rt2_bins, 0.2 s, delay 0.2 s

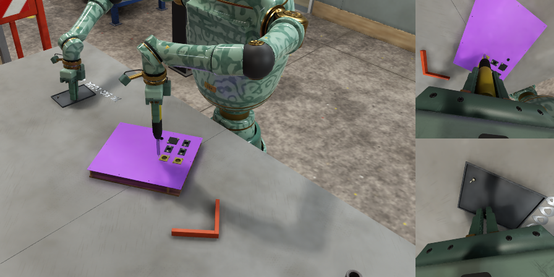R 472 -436 18, 16 10 -98, -84 -51 -19, 8. L 479 89 211, -1 1 -100, -69 -72 0, 30. Base. Camera 1139 922 972, -57 -53 -63, -71 71 4

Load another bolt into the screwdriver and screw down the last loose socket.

0 128 128 128 128 128 128 238 128 128 128 128 128 128 209 128 128 128
